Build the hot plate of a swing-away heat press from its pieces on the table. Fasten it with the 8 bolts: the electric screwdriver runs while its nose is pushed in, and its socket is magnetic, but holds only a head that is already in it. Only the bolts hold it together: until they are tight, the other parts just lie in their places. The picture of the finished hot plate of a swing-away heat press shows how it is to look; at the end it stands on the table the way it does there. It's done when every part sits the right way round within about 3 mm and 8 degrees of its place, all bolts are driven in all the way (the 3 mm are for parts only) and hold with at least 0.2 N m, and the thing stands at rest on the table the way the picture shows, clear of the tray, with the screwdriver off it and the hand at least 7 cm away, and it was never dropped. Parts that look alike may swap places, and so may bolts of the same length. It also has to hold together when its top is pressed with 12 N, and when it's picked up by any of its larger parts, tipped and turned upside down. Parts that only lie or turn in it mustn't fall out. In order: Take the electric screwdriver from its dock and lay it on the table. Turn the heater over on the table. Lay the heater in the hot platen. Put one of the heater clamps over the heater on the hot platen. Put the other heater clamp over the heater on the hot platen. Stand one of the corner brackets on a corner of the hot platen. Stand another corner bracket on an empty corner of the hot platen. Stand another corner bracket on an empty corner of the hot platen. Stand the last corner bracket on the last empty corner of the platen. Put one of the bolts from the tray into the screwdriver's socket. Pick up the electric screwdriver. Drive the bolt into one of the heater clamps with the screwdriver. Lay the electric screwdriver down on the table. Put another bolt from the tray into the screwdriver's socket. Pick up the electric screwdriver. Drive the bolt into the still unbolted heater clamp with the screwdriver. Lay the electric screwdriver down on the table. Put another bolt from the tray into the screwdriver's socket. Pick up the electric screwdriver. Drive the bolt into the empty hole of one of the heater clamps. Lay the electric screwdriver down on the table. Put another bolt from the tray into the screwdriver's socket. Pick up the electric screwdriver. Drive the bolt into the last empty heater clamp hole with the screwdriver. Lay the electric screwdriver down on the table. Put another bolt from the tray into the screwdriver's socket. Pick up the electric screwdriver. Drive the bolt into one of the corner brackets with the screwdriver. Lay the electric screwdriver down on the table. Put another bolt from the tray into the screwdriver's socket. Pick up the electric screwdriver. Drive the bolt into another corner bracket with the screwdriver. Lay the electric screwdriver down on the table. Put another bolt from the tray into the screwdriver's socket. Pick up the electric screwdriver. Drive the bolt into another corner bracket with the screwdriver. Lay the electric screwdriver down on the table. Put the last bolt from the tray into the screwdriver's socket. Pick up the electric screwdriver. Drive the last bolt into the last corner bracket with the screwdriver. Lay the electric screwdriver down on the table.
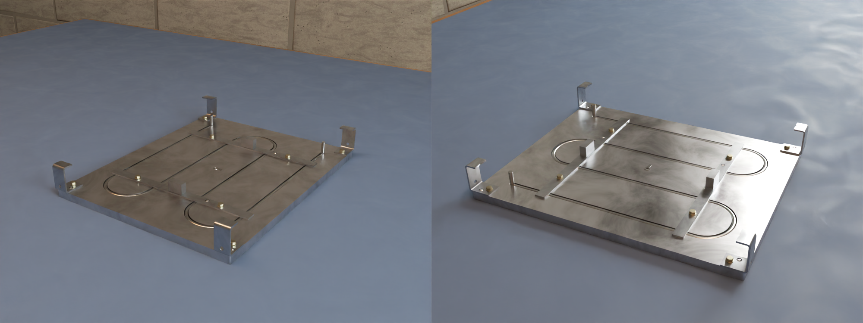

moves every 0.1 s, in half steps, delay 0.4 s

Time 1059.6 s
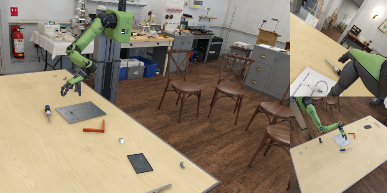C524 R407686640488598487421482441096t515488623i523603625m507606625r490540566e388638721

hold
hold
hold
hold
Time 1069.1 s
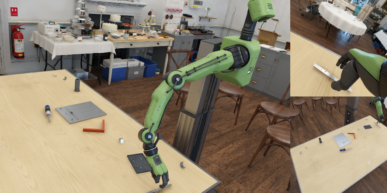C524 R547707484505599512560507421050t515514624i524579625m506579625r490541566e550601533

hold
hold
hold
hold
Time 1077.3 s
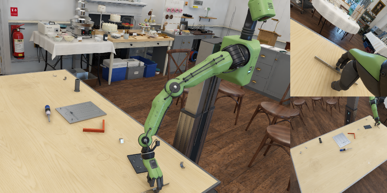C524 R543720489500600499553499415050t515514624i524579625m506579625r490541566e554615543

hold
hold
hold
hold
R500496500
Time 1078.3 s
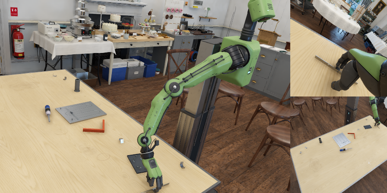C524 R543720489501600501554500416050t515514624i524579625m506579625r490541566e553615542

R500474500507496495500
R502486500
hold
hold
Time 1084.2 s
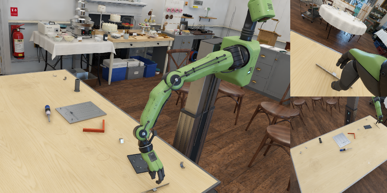C524 R543705488509599514560506420050t515514624i524579625m506579625r490540566e550602535

R499500496
hold
hold
hold
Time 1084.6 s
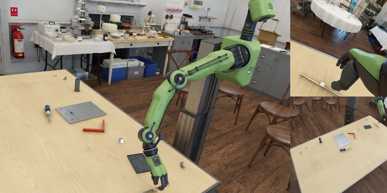C524 R545702475505599512553508415050t515514624i524579625m506579625r490541566e551599529

hold
R504500501 B492500504
R511498496498498500500 B477500511
R520496491498496500500 B461499519
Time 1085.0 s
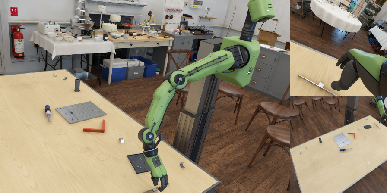C524 R545702475505599512552508415050t515514624i524579625m506579625r490540566e551599528

R524496492498496500500 B450499524
R523496494498496500500 B445499525
R515498496 B448499523
B458499521
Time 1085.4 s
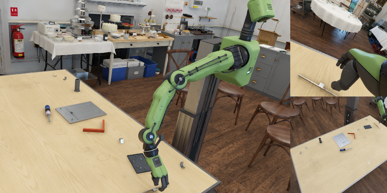C524 R546702475504599513554508416050t515514624i524579625m506579625r490541566e550599530

R498500500 B473500514
R483500503500504502500
R472502509500506502500
R476502510502506500500
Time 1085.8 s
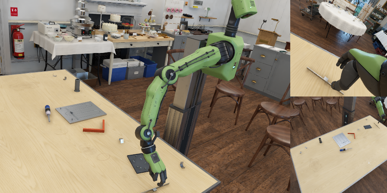C524 R543702482504599512562507422050t515514624i524579625m506579625r490541566e540598536

R485502507
R489500504
R493502503500500500500
hold
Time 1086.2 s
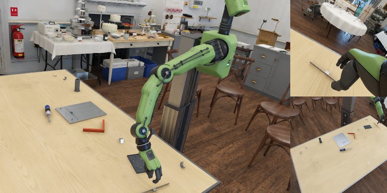C524 R537702485503599512562507422050t515514624i524579625m506579625r490540566e536598539

R502500498
hold
hold
R500500500500500500500
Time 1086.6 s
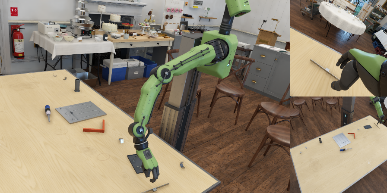C524 R535702486504599512561507421050t515514624i524579625m506579625r490540566e536599540

R500500500
R500508500
R500520500
R500530500
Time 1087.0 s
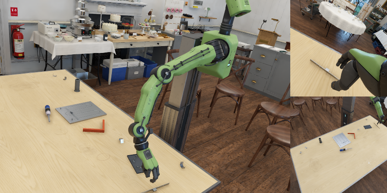C524 R535702486504599512561508421050t515514624i524579625m506579625r490541566e536599540

R500526500
hold
hold
hold
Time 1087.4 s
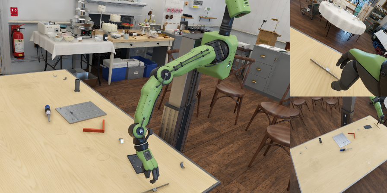C524 R535704486503599512561508421050t515514624i524579625m506579625r490541566e536601540

hold
hold
hold
hold
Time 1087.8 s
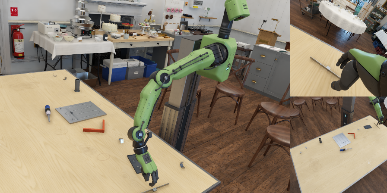C524 R535708486504599512561508421050t515514624i524579625m506579625r490541566e536604540

hold
hold
hold
hold
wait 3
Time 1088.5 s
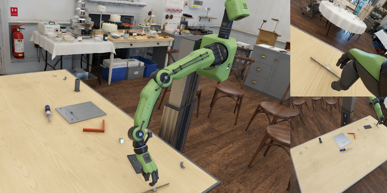C524 R535708486503599512561508421050t515514624i524579625m506579625r490540566e536604540

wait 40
R500502500
R498508500498502502500
R498518502495506503500
R499528504491508505500
R503536505489508504500
R505536505489508502500
R506530503491506503500
R502524500492504501500
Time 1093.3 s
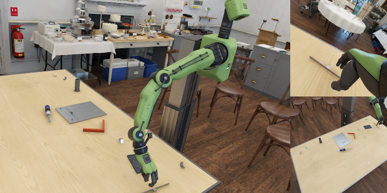C524 R535709486503599510559507420050t515514624i524579625m506579625r490541566e536606541

R500520500494504501500
R500516500496504501500
R500512502496502501500
hold
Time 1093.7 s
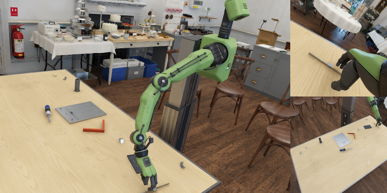C524 R536716486501600504555503416050t515514624i524579625m506579625r490541566e536612545

hold
hold
hold
hold
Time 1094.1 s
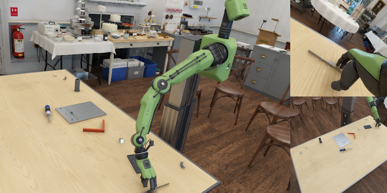C524 R535720486500600500553500415050t515514624i524579625m506579625r490540566e537616548

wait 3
R500500502500500500500
R497498506
R495498507502500500500
R494500509
R494502509502498498500
R494500509
hold
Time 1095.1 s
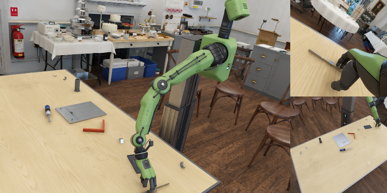C524 R535720487500600500553500415050t515514624i524579625m506579625r490541566e537616548

hold
R500500502
hold
hold
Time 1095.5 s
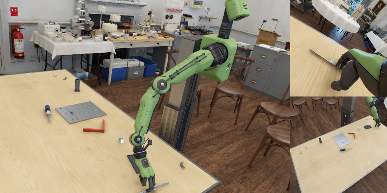C524 R534720488501600501554500416050t515514624i524579625m506579625r490540566e537616548

hold
hold
hold
R500492500502498500500
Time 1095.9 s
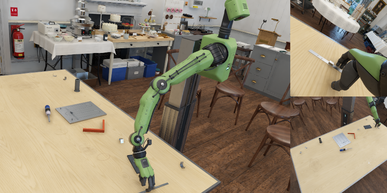C524 R534720489501600501554500416050t515514624i524579625m506579625r490541566e537616548

R500484500504498499500
R500470498509496497500
R498460498511494496500
R498460498513494496500
R500466500511496496500
R500478500507498495500
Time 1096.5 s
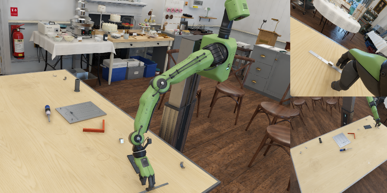C524 R534718489501600503555502416050t515514624i524579625m506579625r490541566e536615548

hold
R500498500500500500500
hold
hold
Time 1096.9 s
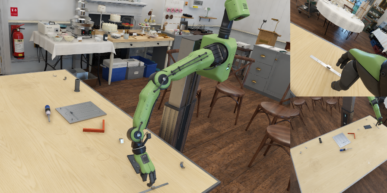C524 R533711489504599511558507419050t515514624i524579625m506579625r490541566e535607543

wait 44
Ri499501500
Rt500495501i498507501m499490496
Rt500485501i495516501m499475482
Rt500478499i494521499m500468463
Rt500480498i494518497m501476460
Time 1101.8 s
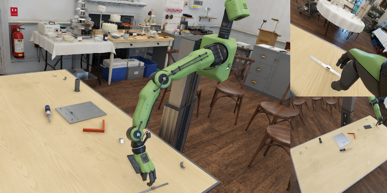C524 R533710489505599512558507419050t515514624i524579625m506579625r490540566e535607543

Rm501490470
Ri498504499
hold
Rm500500498
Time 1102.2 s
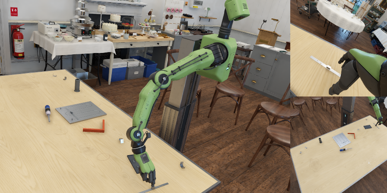C524 R533710488505599512558507419062t515496625i518599626m505548596r490541566e535607543

hold
hold
hold
hold
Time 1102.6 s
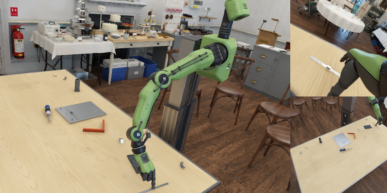C524 R533710488505599512558507419071t515488623i515606624m506543575r490541566e535607543

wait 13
R501498496t500509501i499496501
R504494478495504503500t500515501i499489502
R506490454491510505500t500514499i500488501
R509486426487516506500t500511494i500487496
R513484411485522507500t500511487i500490491
R516486409483526507500t501510485i501487483
R515490415483530505500t501510488i501489486
R511490423481532503500t501505494i502491492
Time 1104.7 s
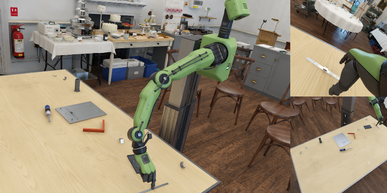C524 R534709484503600509555506417052t515502624i515595626m506543574r490541566e536606542

R513488427482534501500i500497498
R513488433482534501500t500502499
R515490438482534499500t500507498i500495498m500500498r500500498
R515492446484534497500t501514497i502489496m500500497r500500497
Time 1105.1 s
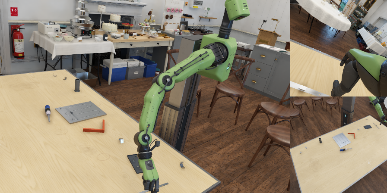C524 R536706466499600497539498408030t516516609i516577609m506543574r490540566e540608537

R514494454487534496500t502518494i503483493m500500497r500500497
R513496458487534496500t502513496i502488496m500500497r500500497
R515496460487534494500t499490503i498509504m500500502r500500503
R516496464489534494500m500500502
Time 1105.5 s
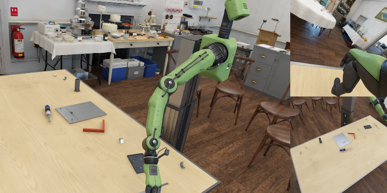C524 R539704451496599485516486402023t516520606i517573607m506543574r490541566e544611535

R515498470489534492500r500500503
R517496472491536492500m500500502
R516498476491536492500
R518498481493536493500
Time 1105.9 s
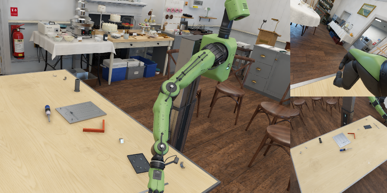C524 R541702442495597476491476403003t518534603i519561604m506543571r490540563e548616533

R517498483493536491500
R520498487493534491500
R522500490495534491500
R523500494497536491500
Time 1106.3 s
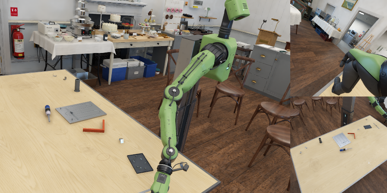C524 R545702436494596471465471411022t516521606i517572608m506543574r490540566e554621532

R523502498499536492500
R524500502499536492500
R525502506499536492500
R525502508501536492500
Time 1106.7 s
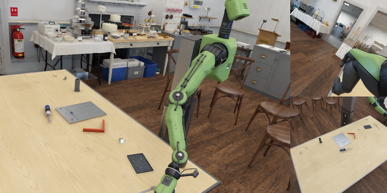C524 R549702433493595469442471424022t516521606i517572608m506543574r490540566e561625529

R527504511504536490500
R530506515504536490500
R531506520505536493500
R532504526507536493500
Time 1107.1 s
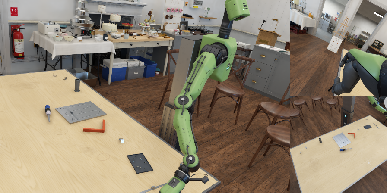C524 R554703433491595470422475442022t516521606i517572608m506543574r490540566e569628527

R536502526509536493500
R537504533509534493500
R541502535511534496500
R542502542513534496500
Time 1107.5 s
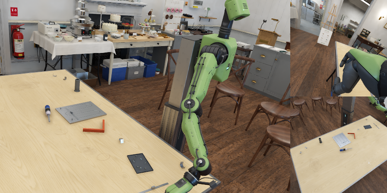C524 R560704437490596476409482464022t516521606i517572608m506543574r490540566e578630524

R543500544515536496500
R543502546515534496500
R546500549516534499500
R547498555518532499500
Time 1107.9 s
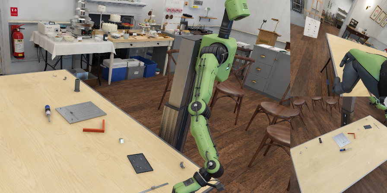C524 R568705443490598484402488487022t516521606i517572608m506543574r490540566e587630521

R547498557518530501500
R539498547516524501500
R530496540514518502500
R525492533512516502500
